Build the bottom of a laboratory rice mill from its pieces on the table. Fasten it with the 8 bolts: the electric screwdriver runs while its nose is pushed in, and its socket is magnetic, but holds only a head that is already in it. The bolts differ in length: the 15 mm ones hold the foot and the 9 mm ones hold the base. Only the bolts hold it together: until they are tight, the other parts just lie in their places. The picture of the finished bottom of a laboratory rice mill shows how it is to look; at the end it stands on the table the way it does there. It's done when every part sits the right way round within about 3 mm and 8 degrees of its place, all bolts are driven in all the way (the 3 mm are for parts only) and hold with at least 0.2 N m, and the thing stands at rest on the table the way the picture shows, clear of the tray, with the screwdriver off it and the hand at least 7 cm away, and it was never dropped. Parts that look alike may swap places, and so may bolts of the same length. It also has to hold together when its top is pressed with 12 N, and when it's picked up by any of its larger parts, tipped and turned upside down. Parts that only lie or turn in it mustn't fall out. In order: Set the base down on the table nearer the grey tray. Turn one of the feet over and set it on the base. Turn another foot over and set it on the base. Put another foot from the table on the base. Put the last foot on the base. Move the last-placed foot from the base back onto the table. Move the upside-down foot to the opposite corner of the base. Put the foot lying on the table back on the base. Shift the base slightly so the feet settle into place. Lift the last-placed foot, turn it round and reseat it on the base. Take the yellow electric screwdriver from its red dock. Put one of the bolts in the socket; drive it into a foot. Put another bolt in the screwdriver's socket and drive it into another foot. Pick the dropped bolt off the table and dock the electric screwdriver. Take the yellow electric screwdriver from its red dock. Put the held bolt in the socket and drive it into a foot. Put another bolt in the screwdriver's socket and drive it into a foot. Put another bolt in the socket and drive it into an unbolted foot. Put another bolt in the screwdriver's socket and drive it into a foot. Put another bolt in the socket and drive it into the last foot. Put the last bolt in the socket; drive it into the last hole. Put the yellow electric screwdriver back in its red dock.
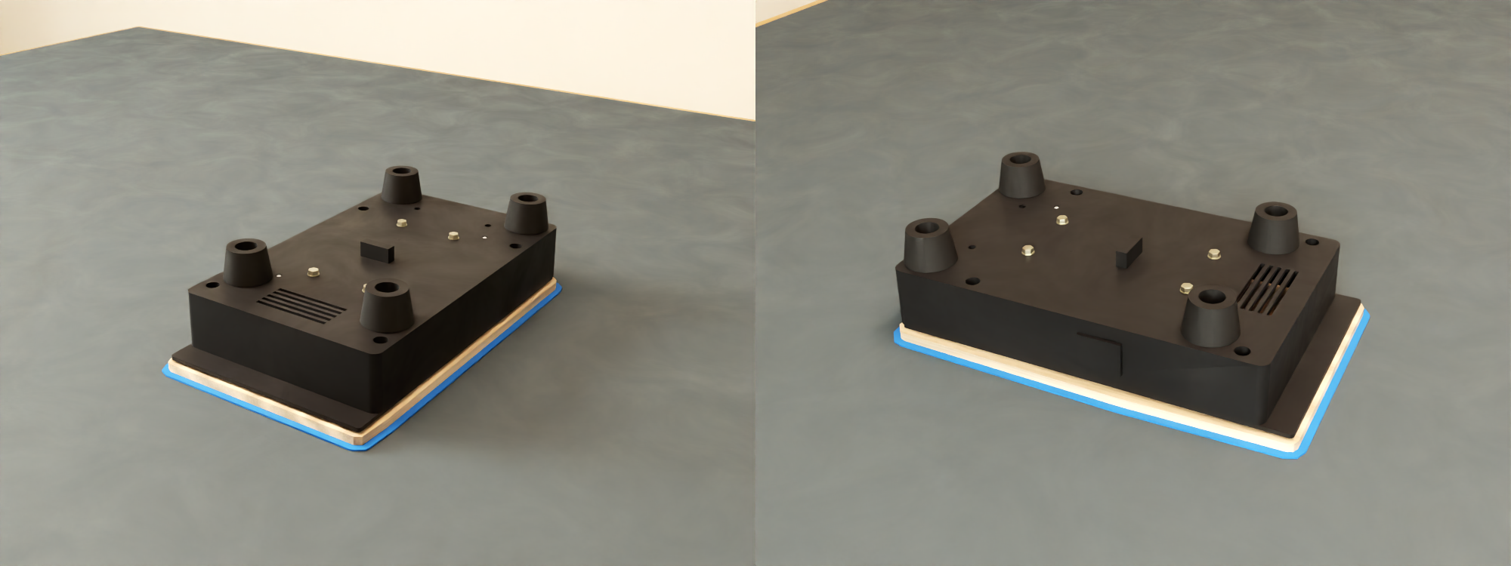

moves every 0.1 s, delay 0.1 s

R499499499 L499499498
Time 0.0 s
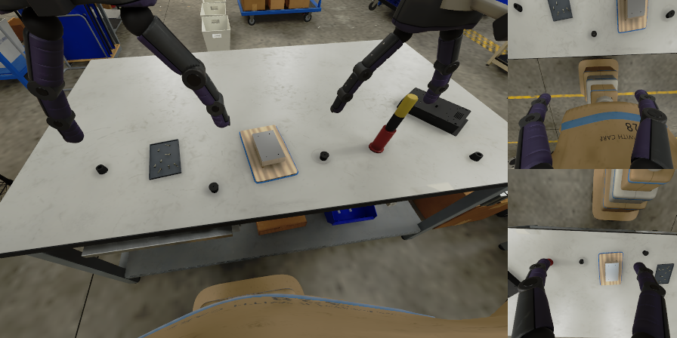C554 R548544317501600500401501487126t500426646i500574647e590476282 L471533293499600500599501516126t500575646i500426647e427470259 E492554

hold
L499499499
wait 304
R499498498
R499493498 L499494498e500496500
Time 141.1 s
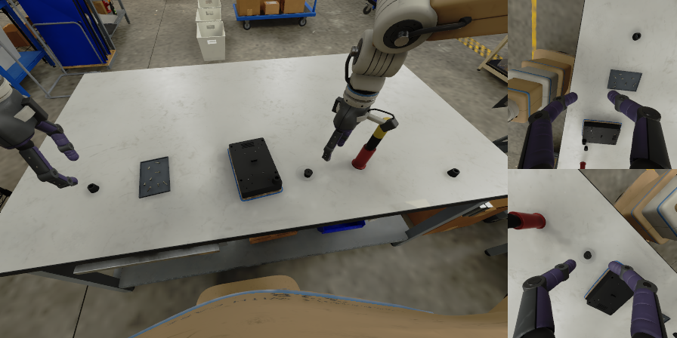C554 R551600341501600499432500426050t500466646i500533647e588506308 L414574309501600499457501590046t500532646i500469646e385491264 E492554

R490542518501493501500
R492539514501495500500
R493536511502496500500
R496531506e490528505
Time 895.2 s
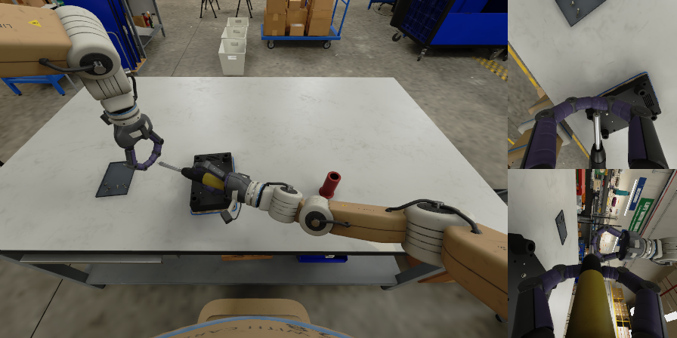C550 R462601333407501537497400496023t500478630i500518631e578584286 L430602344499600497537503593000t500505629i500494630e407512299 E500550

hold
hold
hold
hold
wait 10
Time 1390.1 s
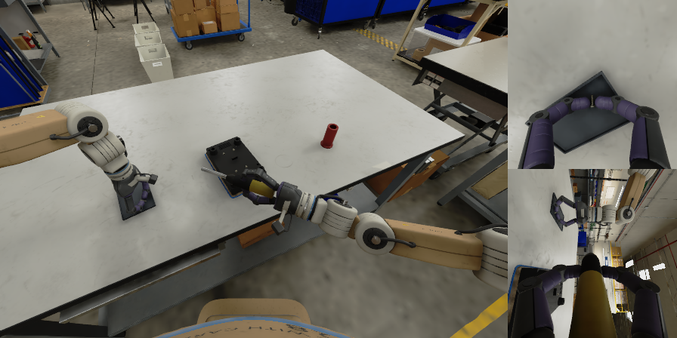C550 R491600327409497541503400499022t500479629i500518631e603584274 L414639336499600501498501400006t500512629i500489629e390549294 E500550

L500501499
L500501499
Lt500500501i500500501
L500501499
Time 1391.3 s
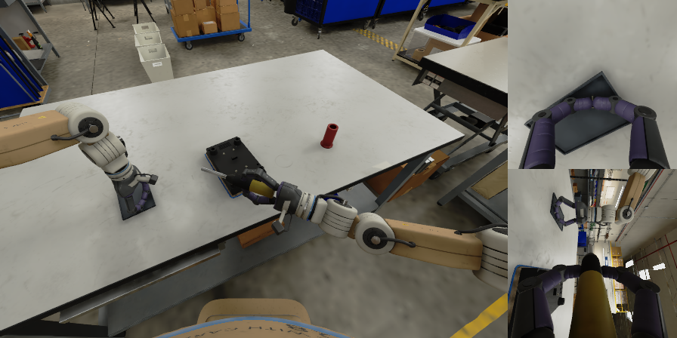C550 R491600327409497541503400499022t500479629i500518631e603584274 L414639337500600501499501400000t500508627i500493628e390549294 E500550

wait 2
Li500502500
hold
Le503519496
L501500498
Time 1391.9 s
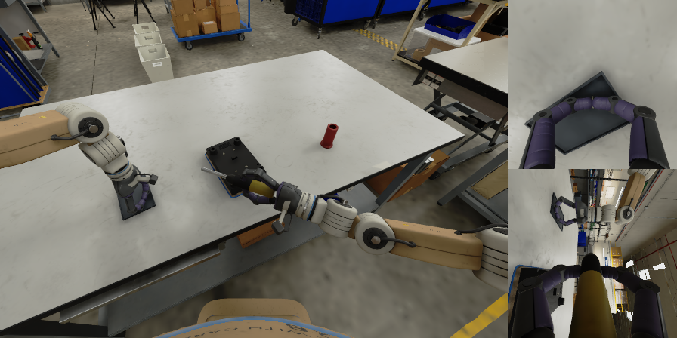C550 R491600327409497541503400499022t500479629i500518631e603584274 L414639337499600501498501400000t500508628i500493628e390549294 E500550

L500499497t500498500
L500497498t500499500e501495502
L500494498i500503499
L500491499t500498500
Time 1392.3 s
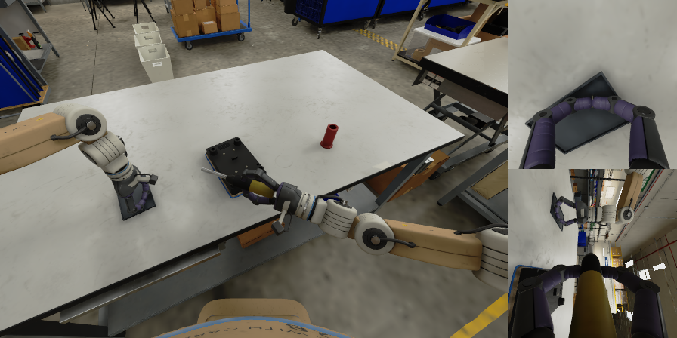C550 R491600327409497541503400499022t500479629i500518631e603584274 L414639336499600501498501400000t500508628i500493629e390553293 E500550

L501487499t500497499i500504498e500490503
L501485499i500505498
L500485499t500496498i500507496
L500489499i500508496e501491502
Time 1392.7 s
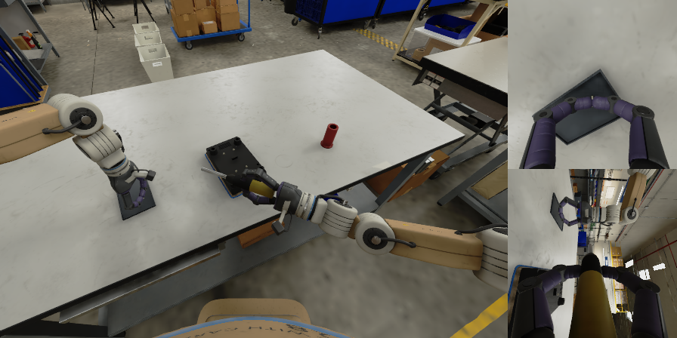C550 R491600327409497541503400499022t500479629i500518631e603584274 L414634336499600501498501400000t500507629i500493629e389549293 E500550

Lt500495497i500508495
L501497499i500509494
Lt500494497i500510494
Lt500494496i500511493
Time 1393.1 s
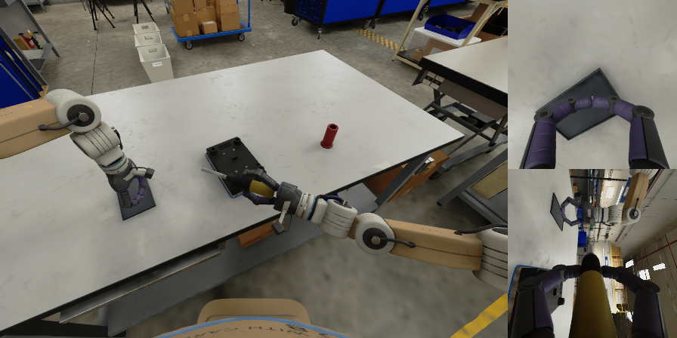C550 R491600327409497541503400499022t500479629i500518631e603584274 L414632336500600501498501400000t500507629i500494630e388547294 E500550

Lt500493496
Li500512492
hold
Lt500496498i500508495
Lt500498499i500505497
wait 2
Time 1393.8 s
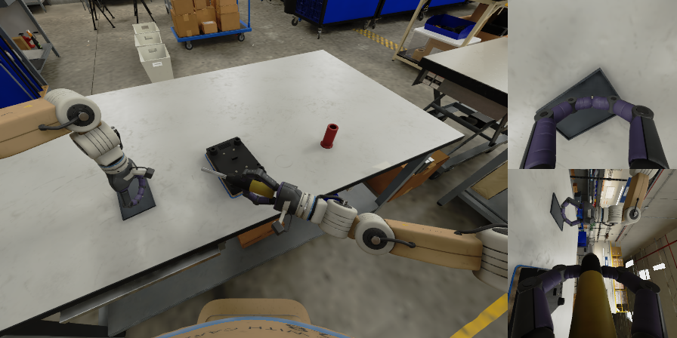C550 R491600327409497541503400499022t500479629i500518631e603584274 L414632336500600501498501400000t500507629i500494630e388547294 E500550

hold
hold
hold
hold
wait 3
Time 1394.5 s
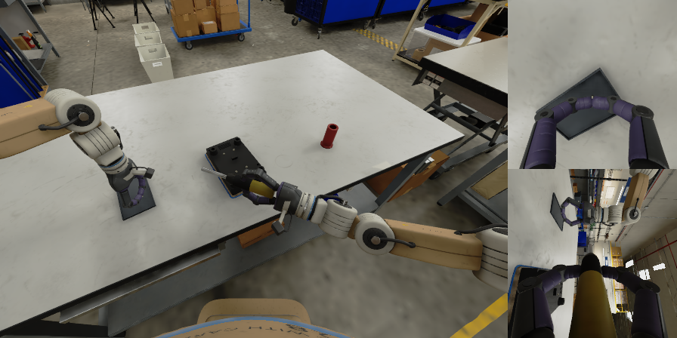C550 R491600327409497541503400499022t500479629i500518631e603584274 L414632336500600501498501400000t500507629i500494630e388547294 E500550

hold
hold
hold
hold
hold
hold
hold
hold
hold
hold
hold
hold
hold
Lt500498500
hold
hold
hold
hold
hold
hold
hold
hold
Li500505496
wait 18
R499498499
R496498501 L500495498t500499500
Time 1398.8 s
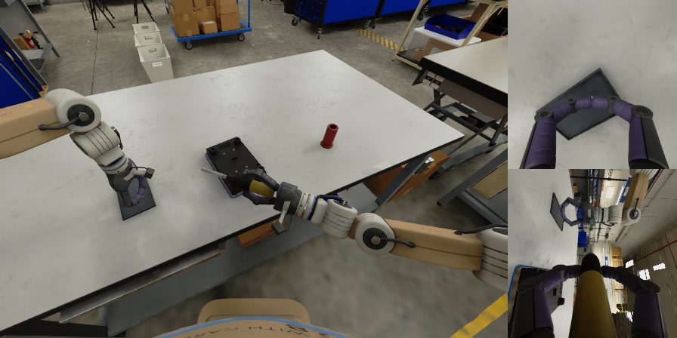C550 R491600327409497541503400499022t500479629i500518631e603584274 L414632336500600501498501400000t500506629i500494630e388547294 E500550

R492498503 L501492498e500493501
R488498504 L502488498500501500500
R485498505 L503484499500504500500e502485503
R485498506500501500500 L504483500500510500500e503481504
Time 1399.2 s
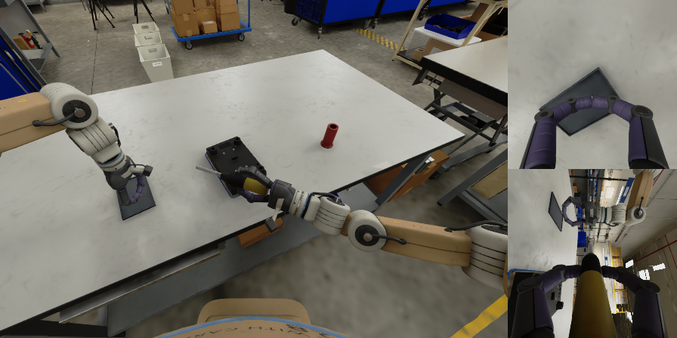C550 R487600329409497541503400499022t500479629i500518631e600585276 L414629336500600501497501400000t500506629i500494630e388544294 E500550

R486498505 L506484500500516500500e505480505
R489498504 L509487500500523500500e508480506
R492496503 L511488501500528500500e512476507
R495499501 L511490501500531500500
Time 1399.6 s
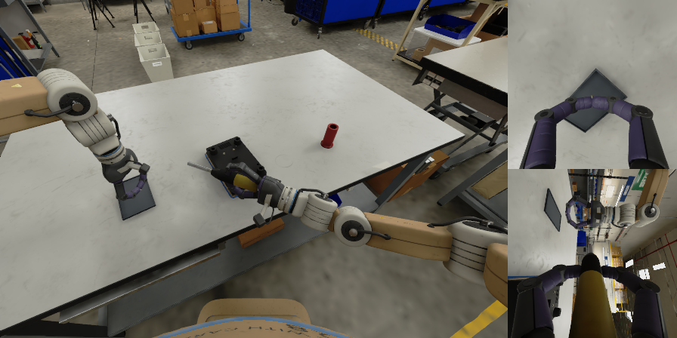C550 R481600331409497541503400499022t500479629i500518631e594586278 L417623337500600501470501405000t500506629i500494630e389536295 E500550

R498499500 L511490501500531500500
L510492501499532500500e511490506
R500498499e500503503 L511491502500532500500
L511490502500532500500
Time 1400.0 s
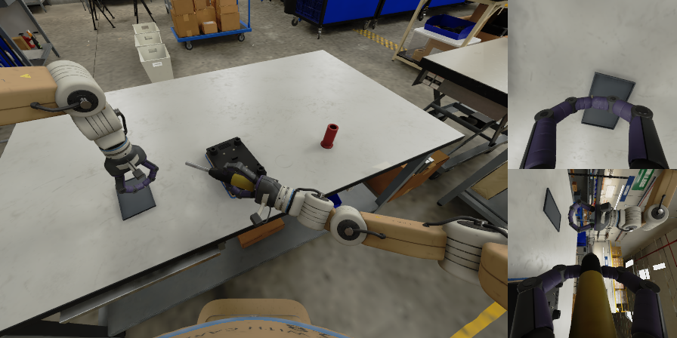C550 R480600332409497541503400500022t500479629i500518631e593585279 L421619337501600501430501429000t500506629i500494630e393528297 E500550

L512488502500532500500i500506496
L511492500500531500500
L511492501500532500500
L510491501500532500500
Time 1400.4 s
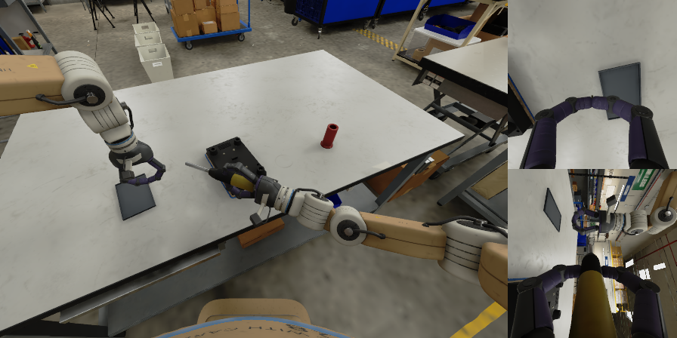C550 R480600332409497541503400499022t500479629i500518631e592586279 L426617338501600500405501469000t500506629i500494630e397525299 E500550

L511491502500533500500
L511491501500533500500
R501498499 L511491501501532500500
L511491501500532500500
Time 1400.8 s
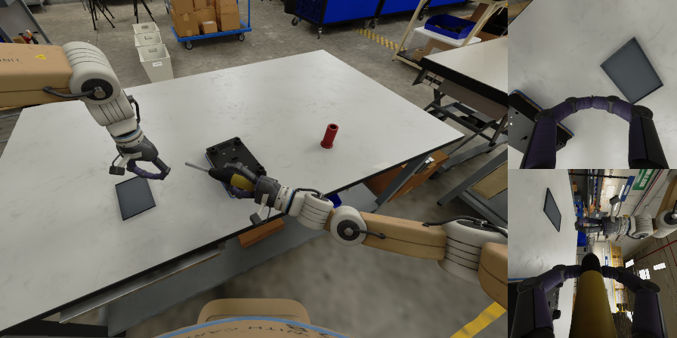C550 R480600332409497541503400499022t500479629i500518631e592586279 L430613340501600500401501517000t500506629i500494630e401521300 E500550

L511490501500532500500
L511490502500532500500
L511491501500531500500
L511490501500532500500
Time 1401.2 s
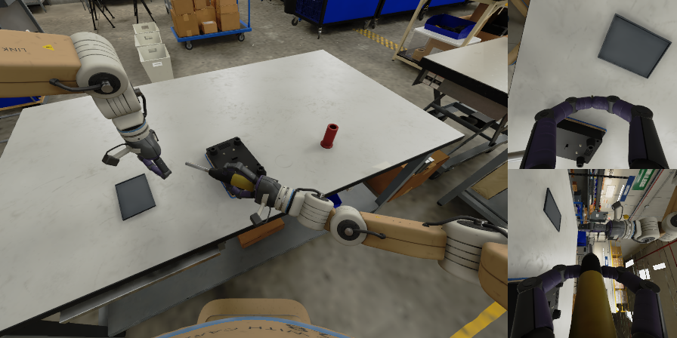C550 R480600332409497541503400499022t500479629i500518631e592586279 L434610341501600499420501560000t500506629i500494630e405518301 E500550

L511490501500533500500
L511491501501532500500
L510491501501531500500
L510491500500532500500e511498502
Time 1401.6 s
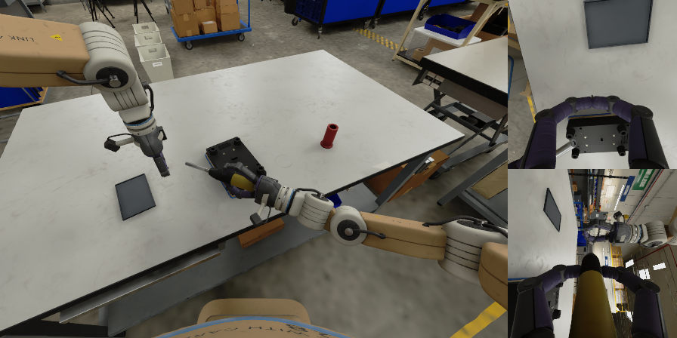C550 R480600332409497541503400499022t500479629i500518631e592586279 L439607342501600499458501591000t500506629i500494630e409514301 E500550

L510491501500532500500
L510492501500532500500
L510492501500530500500e512499503
L509493501500527500500
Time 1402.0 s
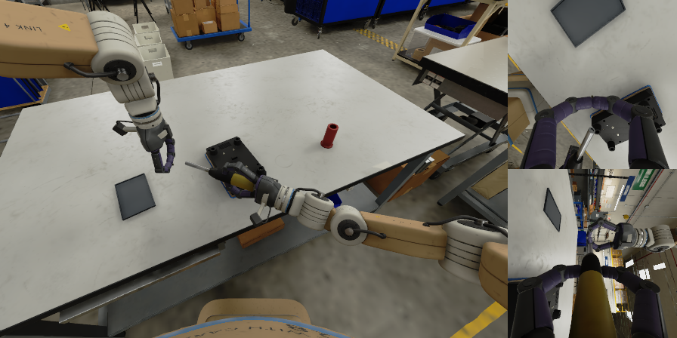C550 R480600332409497541503400499022t500479629i500518631e592586279 L443603343500600499505501600000t500506629i500494630e414511301 E500550

L508494500500523500500
L506496500500516500500
L504496500500509500500
L501497499501504500500
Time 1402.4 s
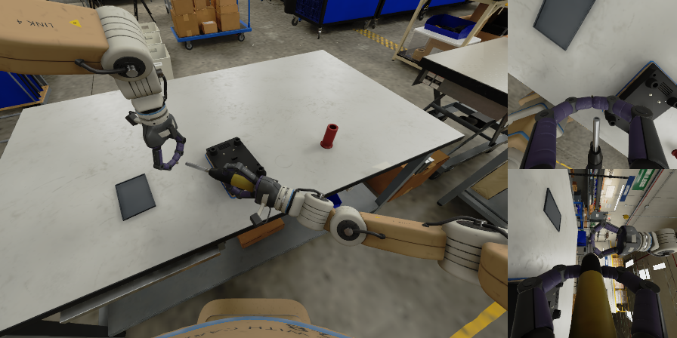C550 R480600332409497541503400499022t500479629i500518631e592586279 L446602344500600498534502594000t500506629i500494630e417511301 E500550

hold
L500499498500500500500
hold
L500499499
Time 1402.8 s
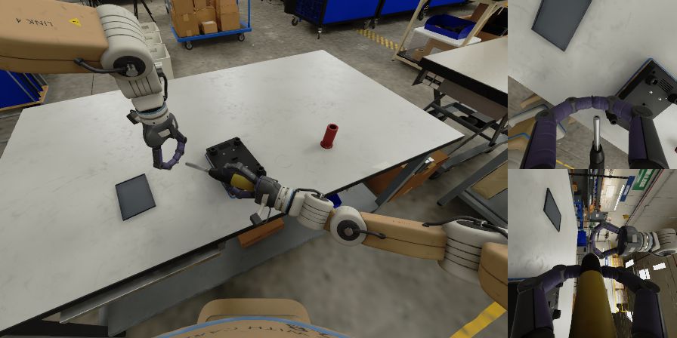C550 R480600332409497541503400499022t500479629i500518631e592586279 L446602344499600499536501593000t500506629i500494630e417510301 E500550

hold
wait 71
R500498499501500500500
R500498499502500499500 L501499498
R500499498504500498500 L502499497
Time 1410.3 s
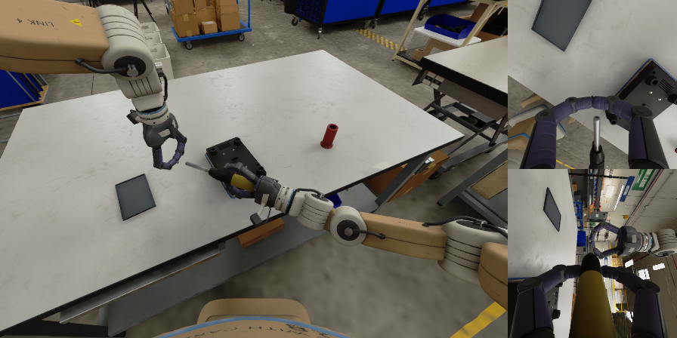C550 R480600332409497541503400498022t500479629i500518631e592586279 L446602344499600499536502593000t500506629i500494630e418510301 E500550

R500498498505500498500 L504499497
R500498499505499499500 L504498497
R500499499504499499500 L503498498
R500499500503500499500 L502498498
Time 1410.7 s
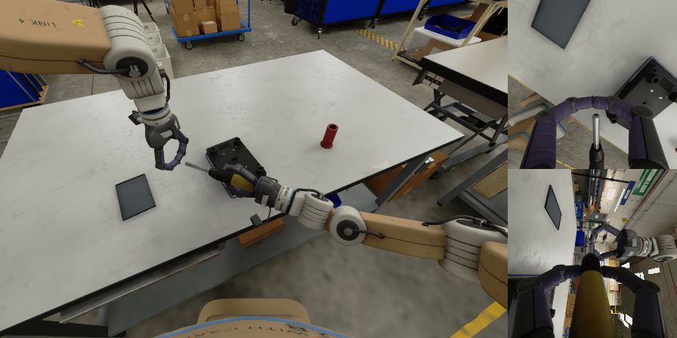C550 R480600331409496540501400492022t500479629i500518631e592586279 L447602344499600499536502593000t500506629i500494630e418510301 E500550

hold
R500498499
hold
L500499499
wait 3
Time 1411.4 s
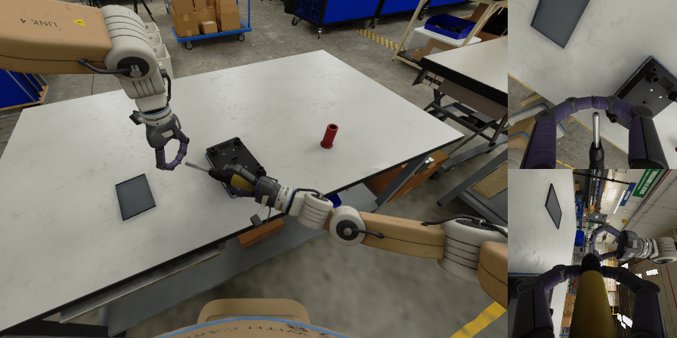C550 R480600332409496541500401490022t500479629i500518631e592586279 L448602344499600499536502593000t500506629i500494630e418510301 E500550

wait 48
L501498498
L502498499
L505498499
L506498498
L506498498
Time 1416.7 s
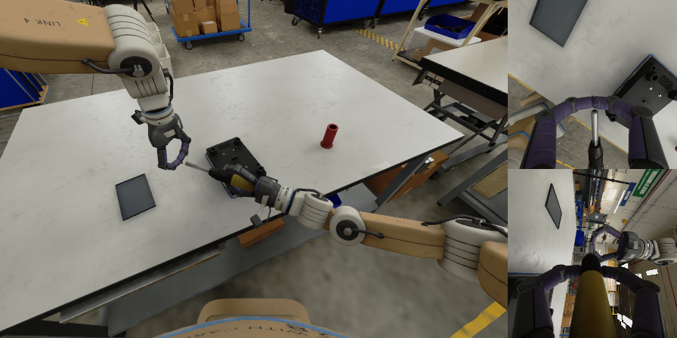C550 R480600332409496541500401490022t500479629i500518631e592586279 L449601344499600499536502593000t500506629i500494630e419510302 E500550

L505498498
L504499498
L503499497
L502499497
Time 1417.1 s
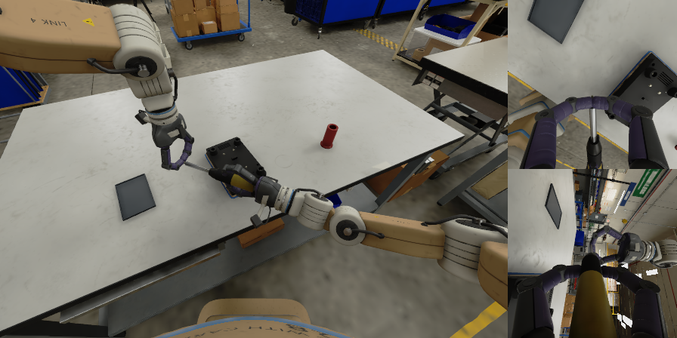C550 R480600332409496541500401490022t500479629i500518631e592586279 L451601343499600499536502593000t500506629i500494630e421510302 E500550

L502498498
hold
hold
L500499499
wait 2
